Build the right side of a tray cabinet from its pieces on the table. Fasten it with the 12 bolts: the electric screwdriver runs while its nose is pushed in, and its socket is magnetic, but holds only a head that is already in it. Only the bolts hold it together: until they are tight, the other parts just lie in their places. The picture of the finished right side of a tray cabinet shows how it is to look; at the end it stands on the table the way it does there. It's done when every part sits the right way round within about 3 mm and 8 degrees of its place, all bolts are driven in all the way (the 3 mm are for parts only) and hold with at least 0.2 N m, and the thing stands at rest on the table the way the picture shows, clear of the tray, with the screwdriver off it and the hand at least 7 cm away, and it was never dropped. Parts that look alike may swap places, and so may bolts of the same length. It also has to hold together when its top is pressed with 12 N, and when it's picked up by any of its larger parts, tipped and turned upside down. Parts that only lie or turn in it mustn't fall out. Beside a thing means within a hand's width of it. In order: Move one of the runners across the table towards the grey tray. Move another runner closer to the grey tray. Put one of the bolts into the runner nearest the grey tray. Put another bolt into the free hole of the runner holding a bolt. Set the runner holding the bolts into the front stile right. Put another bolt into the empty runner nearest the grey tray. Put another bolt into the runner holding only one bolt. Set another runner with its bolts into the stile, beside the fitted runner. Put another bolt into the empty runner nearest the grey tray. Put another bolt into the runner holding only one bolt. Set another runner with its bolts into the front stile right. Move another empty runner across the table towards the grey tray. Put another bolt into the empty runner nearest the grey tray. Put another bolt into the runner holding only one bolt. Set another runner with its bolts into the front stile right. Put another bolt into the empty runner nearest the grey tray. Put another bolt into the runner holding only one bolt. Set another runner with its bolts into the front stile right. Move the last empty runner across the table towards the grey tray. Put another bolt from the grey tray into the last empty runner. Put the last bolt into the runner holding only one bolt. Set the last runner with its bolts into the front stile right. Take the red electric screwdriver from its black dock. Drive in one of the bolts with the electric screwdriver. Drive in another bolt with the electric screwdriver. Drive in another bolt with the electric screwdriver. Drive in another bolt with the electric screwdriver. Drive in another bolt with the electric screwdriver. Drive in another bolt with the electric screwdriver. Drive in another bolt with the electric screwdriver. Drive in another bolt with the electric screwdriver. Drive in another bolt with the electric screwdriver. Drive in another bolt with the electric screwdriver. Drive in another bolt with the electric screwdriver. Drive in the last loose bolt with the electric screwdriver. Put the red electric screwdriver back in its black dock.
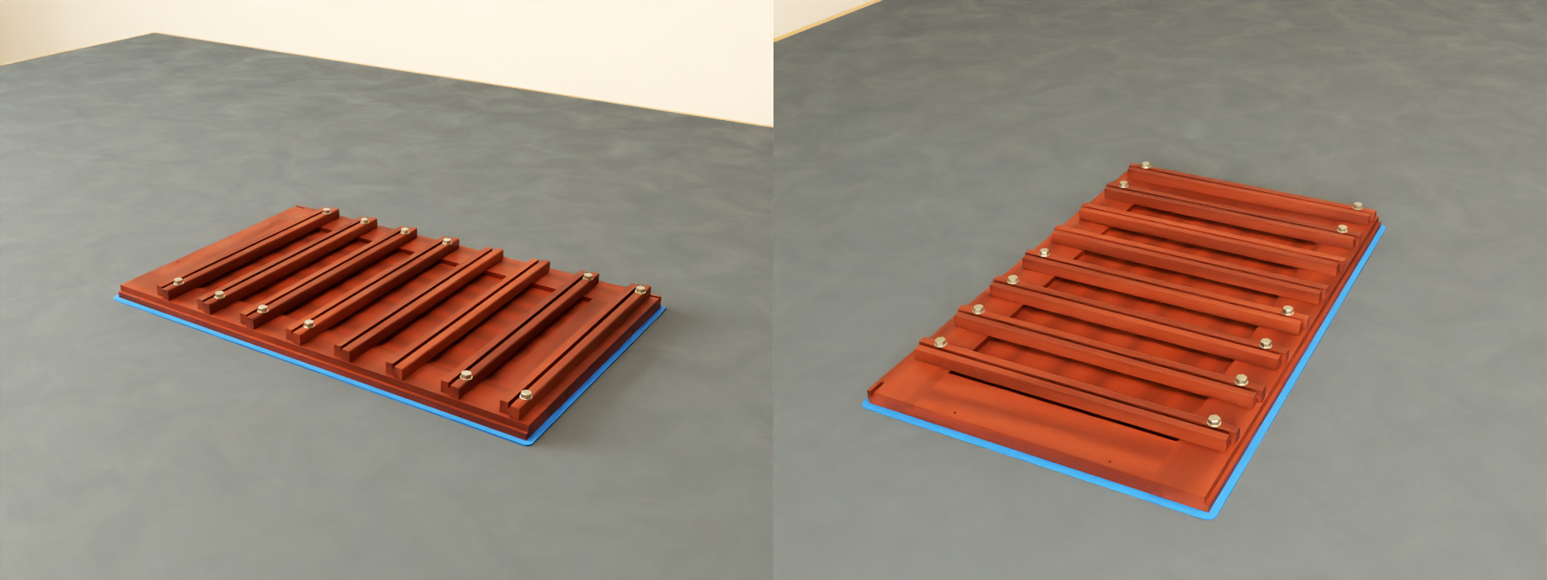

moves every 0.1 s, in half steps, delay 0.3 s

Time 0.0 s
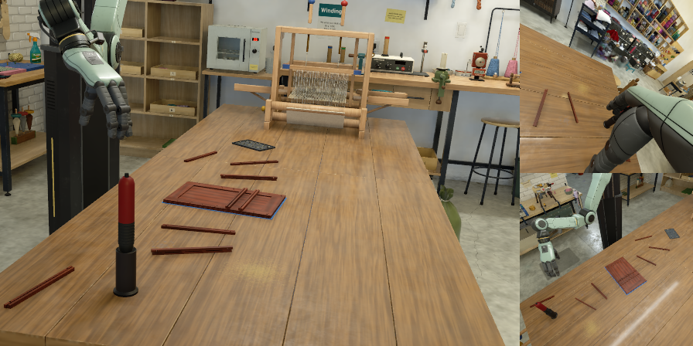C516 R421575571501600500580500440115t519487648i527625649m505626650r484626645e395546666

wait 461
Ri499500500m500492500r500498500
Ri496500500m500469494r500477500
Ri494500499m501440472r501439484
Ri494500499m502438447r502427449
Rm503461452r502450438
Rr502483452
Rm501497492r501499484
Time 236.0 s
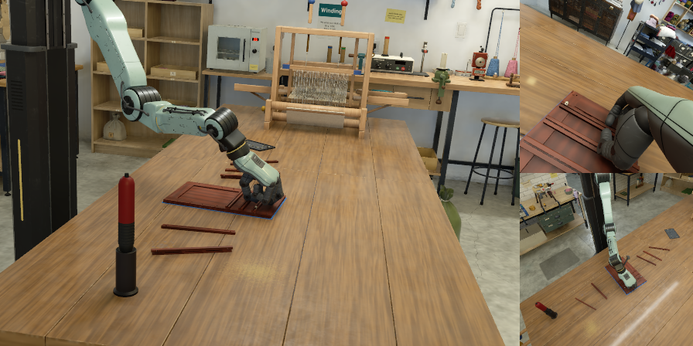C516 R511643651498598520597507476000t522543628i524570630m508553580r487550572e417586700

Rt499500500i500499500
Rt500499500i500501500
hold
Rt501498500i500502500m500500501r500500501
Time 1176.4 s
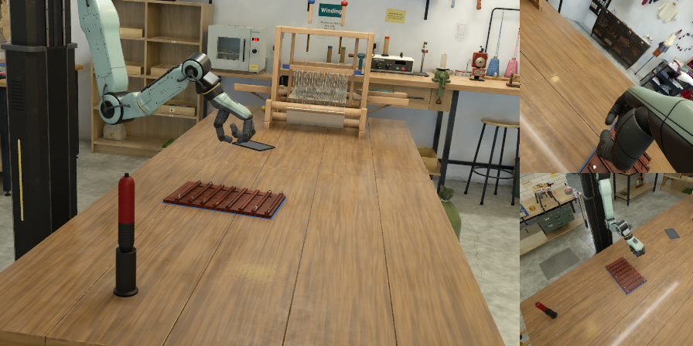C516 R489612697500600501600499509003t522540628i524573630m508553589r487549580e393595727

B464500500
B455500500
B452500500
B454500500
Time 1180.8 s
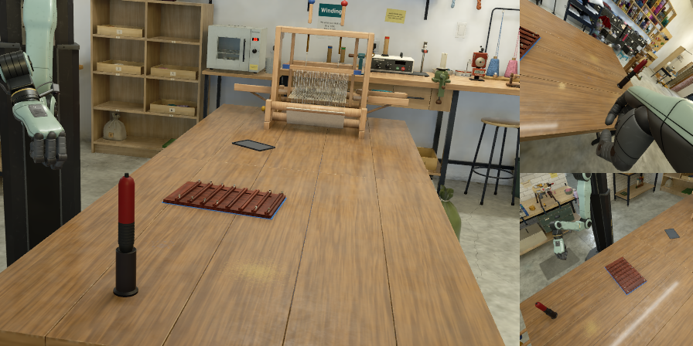C516 R383611594501600500571500430003t522540628i524573630m508553589r487549580e346595683

B543500500
R500498503 B534500500
B523500500
B512500500
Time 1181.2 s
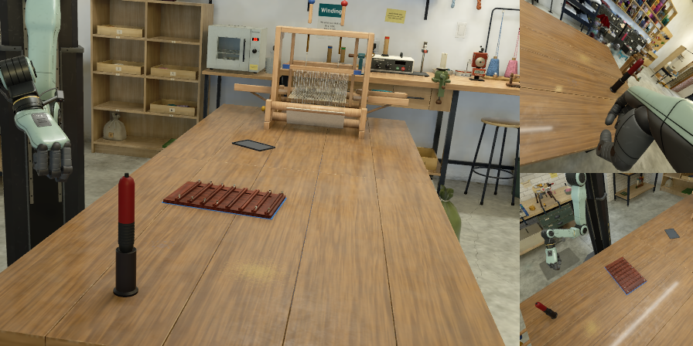C516 R392612575501600501571500430003t522540628i524573630m508553589r487549580e353595667

hold
hold
hold
hold
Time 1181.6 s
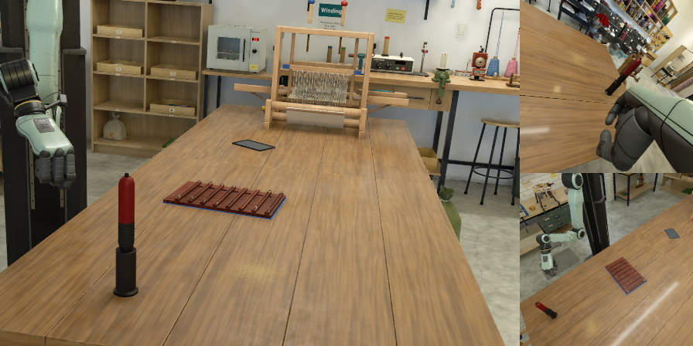C516 R396612565501600501571500430003t522540628i524573630m508553589r487549580e357595657

hold
hold
hold
hold
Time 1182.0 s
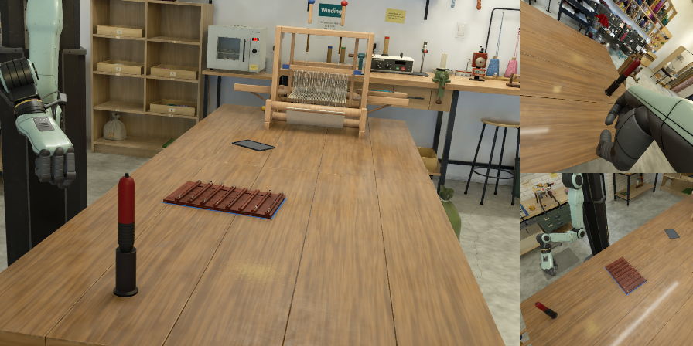C516 R396611565501600501571500430003t522540628i524573630m508553589r487549580e357595657

hold
hold
hold
hold
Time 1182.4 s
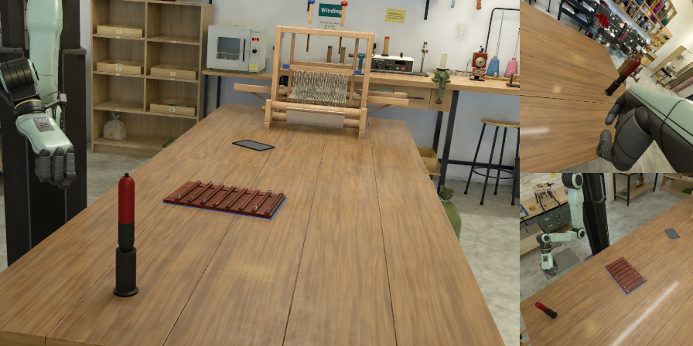C516 R396611565501600501571500430003t522540628i524573630m508553589r487549580e357595658

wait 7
Ri500500501
Rt500496505i499505507m499500504r500500501
Rt500486515i498521518m499504524r500498515
Rt501462521i500540519m497529550r498513546
Rt499458515i503541511m497556553r497546563
Rt498463504i505530500m498567534r496576548
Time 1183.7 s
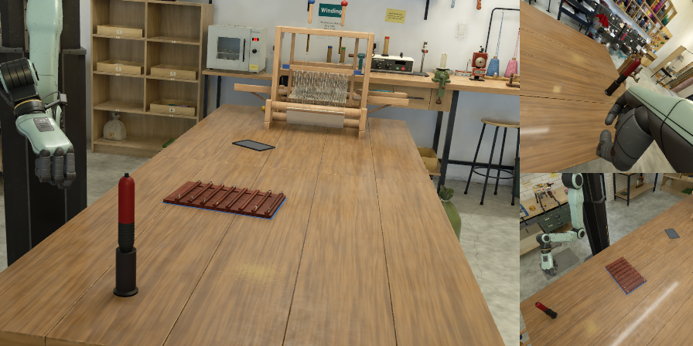C516 R396611565501600501571500430004t522540629i524574633m508552590r487549580e357595658

Rt497481498r499557521
Rt498491498m501523501r501529501
Rr501514498
hold
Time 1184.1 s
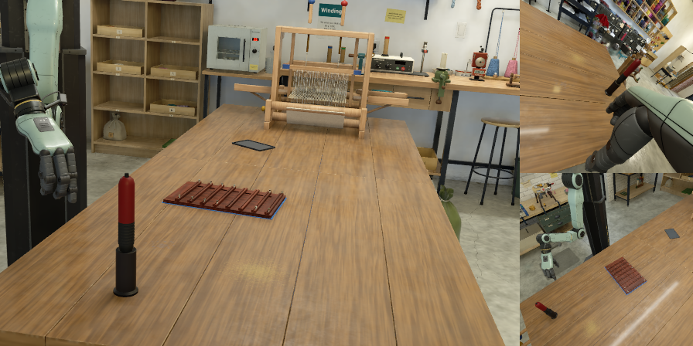C516 R396611565501600501571500430096t522496650i526621650m505603649r483589645e357595658

hold
hold
hold
hold
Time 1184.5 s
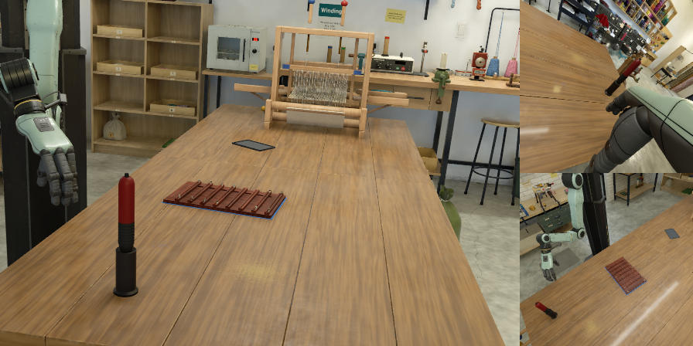C516 R396611565501600501571500430115t520487648i527620651m505625650r484625646e357595657

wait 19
R503490494500502503500
R509476489
R516454479500504506500
R521436469500506511500
R526422461500508514500
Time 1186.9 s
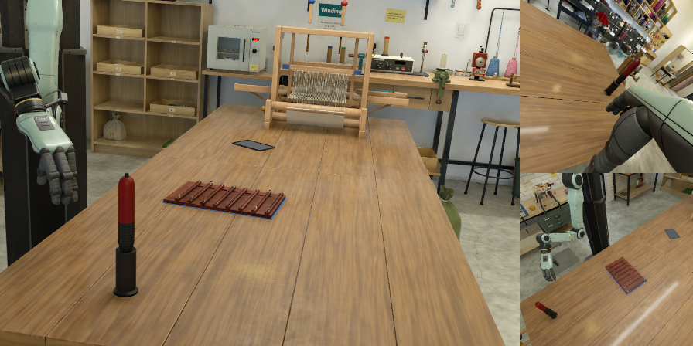C516 R396610565500600501570501429115t520487648i527620651m505625650r484626646e358595657

R529418458500510514500
R522422448497510517500
R516430438497510520500
R507442427495512524500
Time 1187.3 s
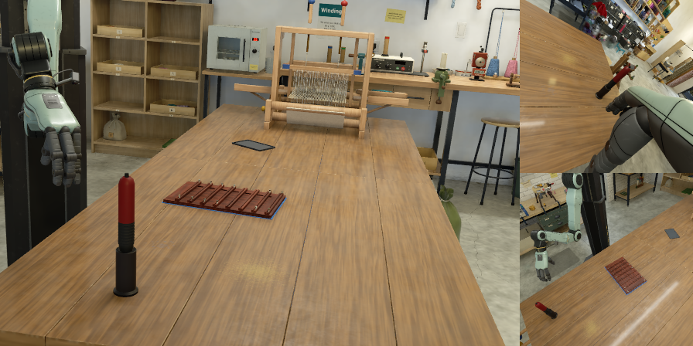C516 R402593556490600501566507425115t520487648i527620651m505626650r484627646e365588640

R501452419492512527500
R514448428488508528500
R537436446485506528500
R553430463484504529500
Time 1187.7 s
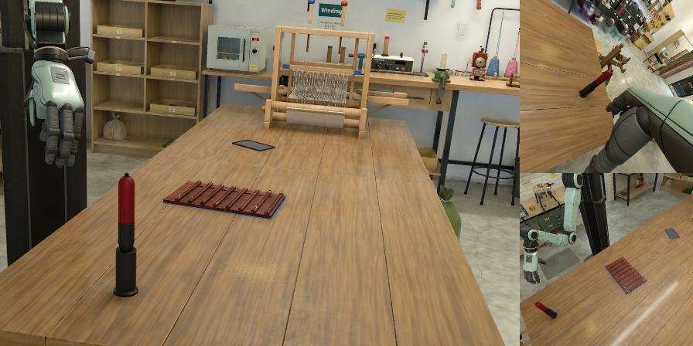C516 R403580540473596499557515419115t520487648i527620651m506626650r484627646e375576623

R564432475484502529500
R574438482482500528500
R580444488482496528500
R575464489481494526500
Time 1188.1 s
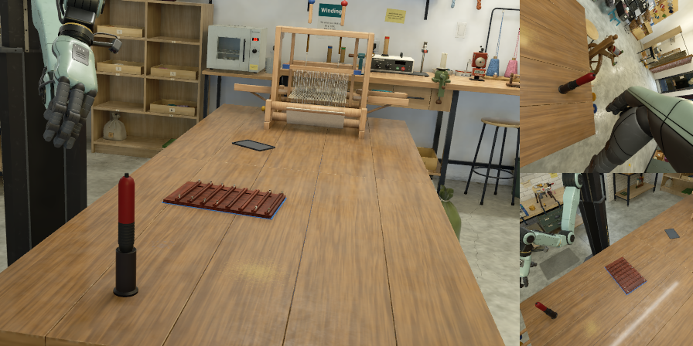C516 R411567531455589492550518415115t520487648i527620651m506626650r484627646e386567617

R567484489478492526500
R558504489478490529500
R550520488480488528500
R547538491478484526500
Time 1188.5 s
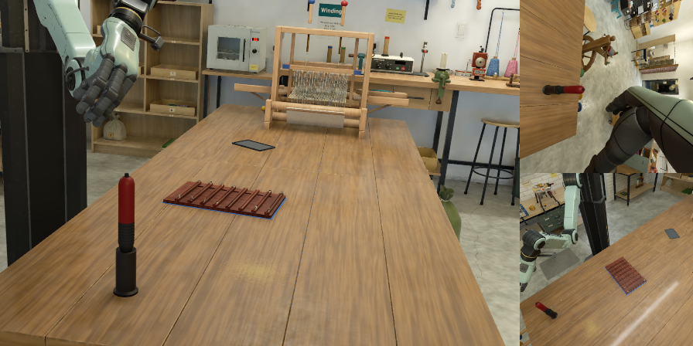C516 R426556528439577480548516414115t520487648i527620651m506626650r484627646e401557617

R547550497478482524500
R547558503478482524500
R544566505478480524500
R542578509480478522500
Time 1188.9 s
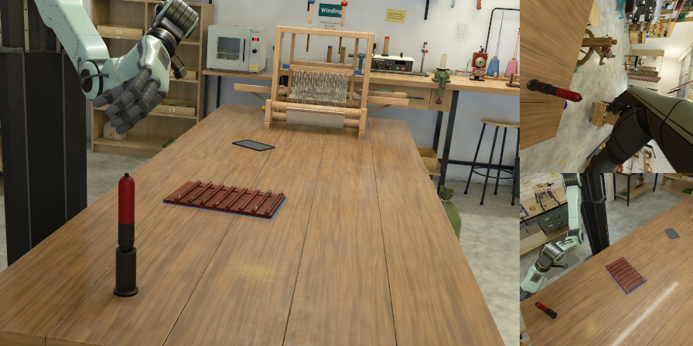C516 R437561525427558463553513416115t520487648i527620651m506626650r484627646e408559624

R541586511481478521500
R538592514483478519500
R536592518483478517500
R531596521484478515500
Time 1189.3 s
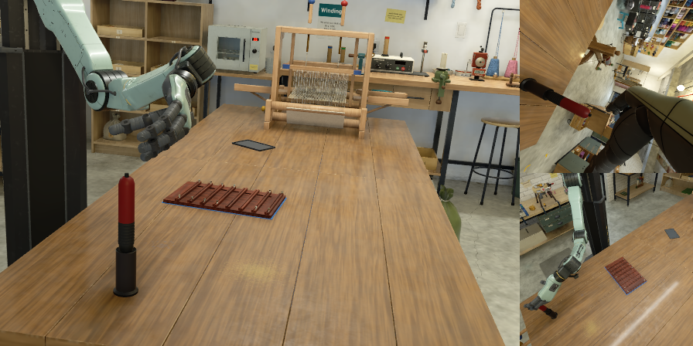C516 R448577526426536443563510423115t520487648i527620651m506626650r484627646e407569636

R524598522487478515500
R519598520488480514500
R518590519490482512500
R514570514493486510500
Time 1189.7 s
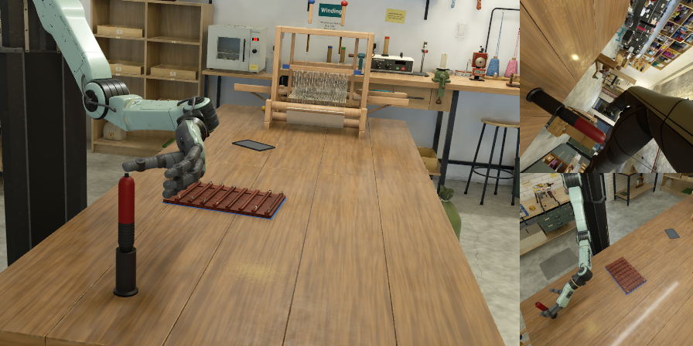C516 R455593529431521430572510432115t520487648i527620651m506626650r484627646e405574641

R510546510494490506500
R504524504
hold
hold
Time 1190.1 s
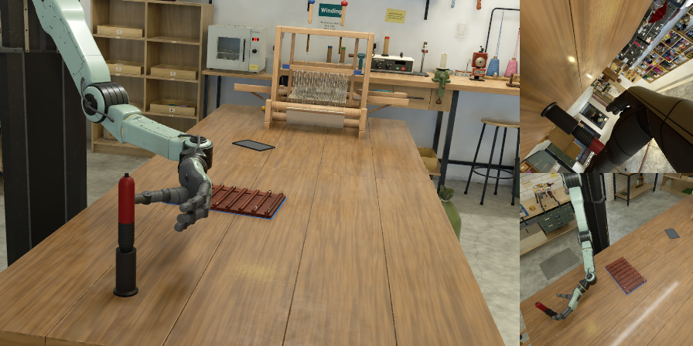C516 R459610532438510422579511439115t520487648i527620651m506626650r484627646e403577645

hold
hold
hold
hold
hold
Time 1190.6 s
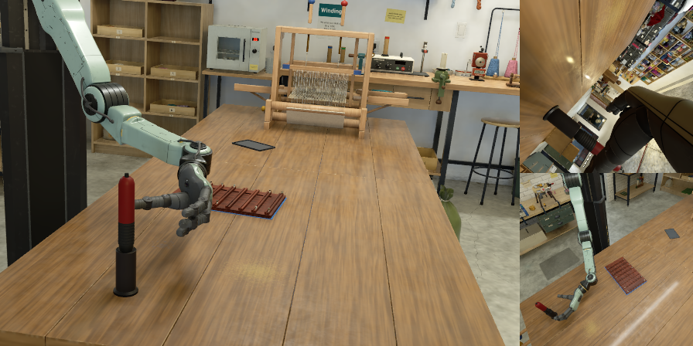C516 R459612533439509421580511440115t520487648i527620651m506626650r484627646e403577645

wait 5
R496500493
R488500481
R477500467
R466500455
R459500448
R459500448
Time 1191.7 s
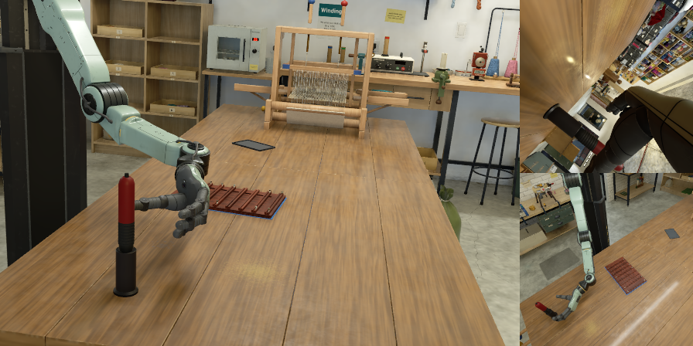C516 R457612529439509421579511440115t520487648i527620651m506626650r484627646e402577643

R460500447
R460500447
R459500448
R459500448
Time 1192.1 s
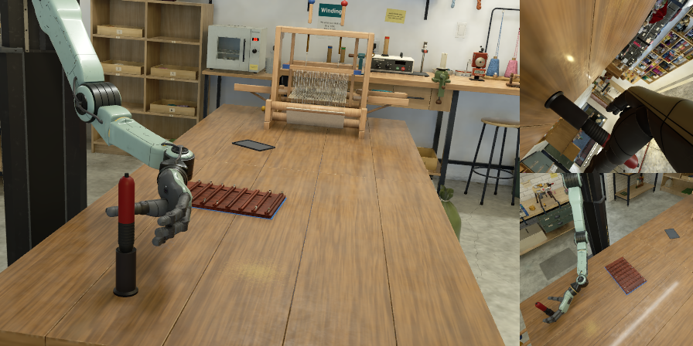C516 R449612519439509421579511440115t520487648i527620651m506626650r484627646e400576639

R464498451501498499500
R468500458
R475502468
R485498478
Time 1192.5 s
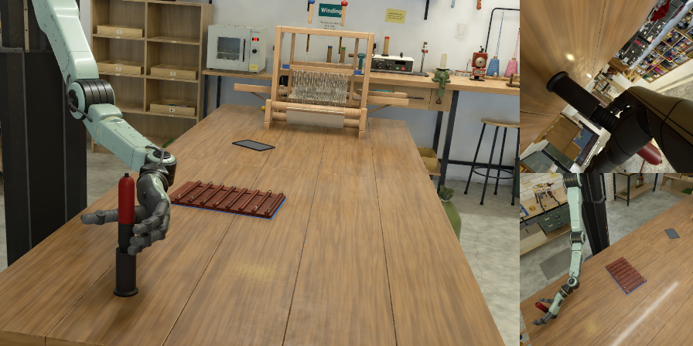C516 R440612507439509421579511440115t520487648i527620651m506626650r484627646e397573633

R488498484
R489500486
R490500490
hold
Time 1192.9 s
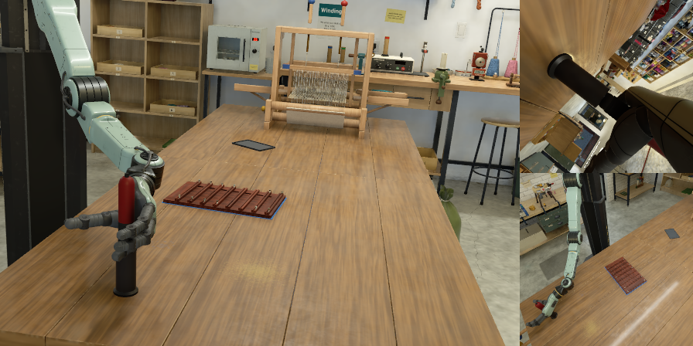C516 R435612500440510421580511441115t520487648i527620651m506626650r484627646e396571628

R499500499
hold
hold
hold
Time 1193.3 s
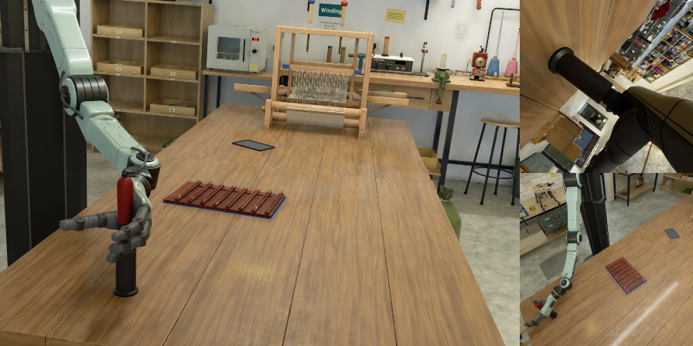C516 R434612499440510421580511441115t520487648i527620651m506626650r484627646e395570626

Ri500503499
Rt504513503i501477502m500489500r500497500
Rt514540503i500439484m501451488r500473499
Rt518571490i500427450m501430460r502426473
Rt518572475i500457427m501438438r502424442
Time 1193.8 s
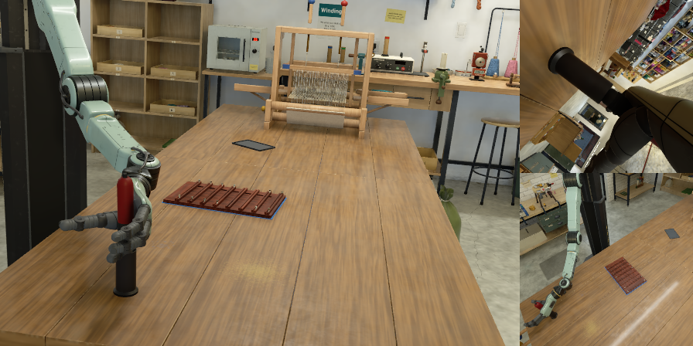C516 R434612499440510421580511441111t520489648i527616652m506623650r484626646e395570626

Rt509551473i500490444m501471442r506453430
Rt505524484i500503472m500492470r503489452
Rt504510491i500500495m500499491r499500480
Rt502503496i500500497m500500495r499501492
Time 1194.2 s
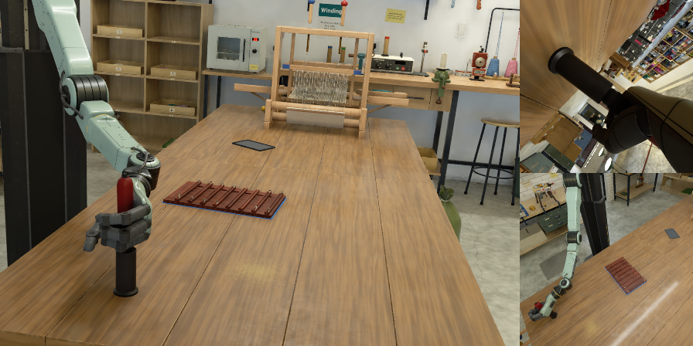C516 R434612499440510421580511441000t540560637i527546592m507550601r487547605e395570626

Rt499507494i500501496m500501495
Rt498504496i500501495r500503493
R500492500t499505497i500501495r500503493
R500480500t500505497i500501494m500501496r500503492
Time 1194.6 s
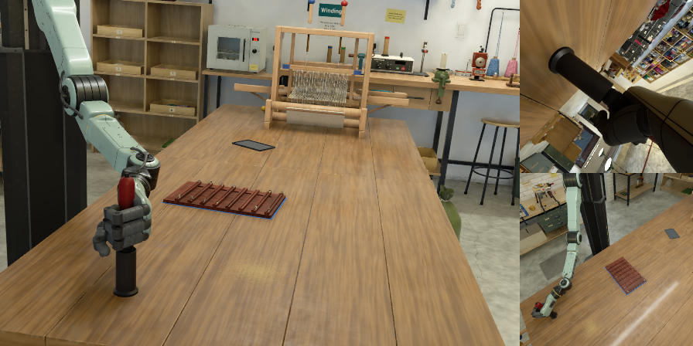C516 R434612498440510421580511441000t544573625i527549581m507548580r487544576e395570626

R501462501t500506497i500502493
R501448501t500507496m500501496r499504491
R501440501i500502492m500501495
R500440500t500507496i500502492r499504490
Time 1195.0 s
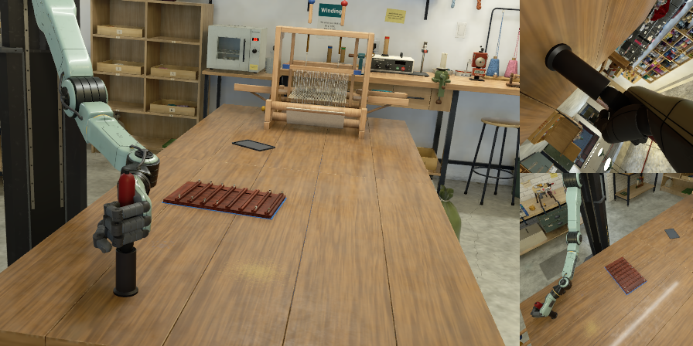C516 R434609498440509421580511441000t543575623i527549581m507548579r487544576e395571627

R500444500
R499442499t499507495i500503491r499505489
R500448500m500502495r499505489
R500462500r499505488
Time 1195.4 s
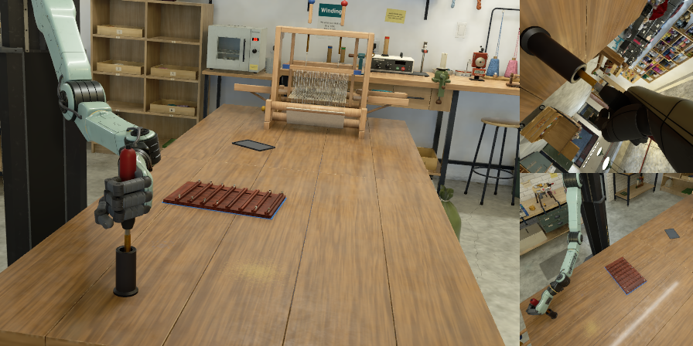C516 R434596499440509420580511441000t544577623i527550580m507548579r487544575e393574630

R500478500t499507495i501503490r499506488
hold
Rm501502494r499507488
Ri500503489r499507487
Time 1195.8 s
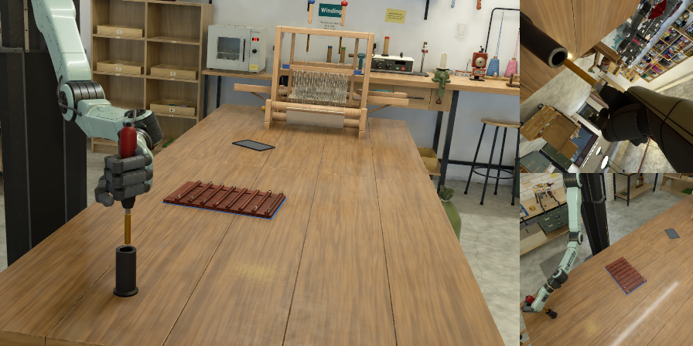C516 R434587499440509420580511441000t544577623i527550580m507548579r487544575e392575630

Rt498507495i500504489
Rm500502494
Ri501504488
Rt498508494
hold
Rr499507487
hold
Ri501504487r499507486
Rm500502493
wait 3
Rt498509494m500503493
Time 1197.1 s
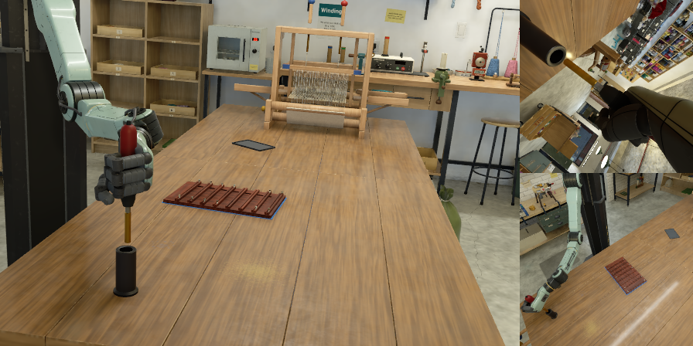C516 R434587499440509421580511441000t543578622i527550579m507549578r487543574e392575630

hold
hold
hold
Ri500504486
hold
hold
hold
Rt497509493
Ri501504486
hold
Rt498510493m500504493
hold
hold
hold
hold
Ri501504485
hold
hold
Rt497510492
hold
hold
Rr499507486
Rt497511492
hold
Rm499504493
hold
hold
Rm500504493
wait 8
Ri500503484
hold
hold
Rt498512492
Rm501504493
hold
hold
hold
R500490503t497512491m500504493
R501480507
R505482526504500499500t497512490i501503484
R511496553
R519508575503500500500
R521510588503500503500
